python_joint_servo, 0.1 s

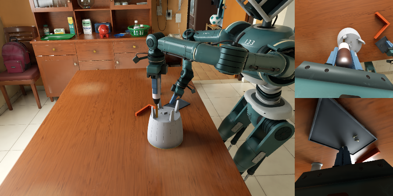R joints 83 47 -124 118 -145 60 -80, 416 -206 18, 41 -3 -91, 8 100 0, 2. L joints 107 28 -100 77 -75 92 25, 537 152 294, -1 0 -100, -38 -93 0, 36. Torso joints 396. Base. Camera 595 1004 716, -2 -88 -48, -100 3 -3
right.servo_j([1.442, 0.814, -2.172, 2.062, -2.522, 1.041, -1.399])
right.gripper.move(0.002)
left.servo_j([1.860, 0.497, -1.744, 1.341, -1.309, 1.604, 0.437])
left.gripper.move(0.036)
torso.move(0.396)
base.move(0.000, 0.000, 0.000)

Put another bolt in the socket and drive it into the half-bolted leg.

right.servo_j([1.442, 0.814, -2.172, 2.060, -2.521, 1.039, -1.400])
right.gripper.move(0.000)
left.servo_j([1.860, 0.496, -1.743, 1.339, -1.307, 1.606, 0.436])
left.gripper.move(0.000)
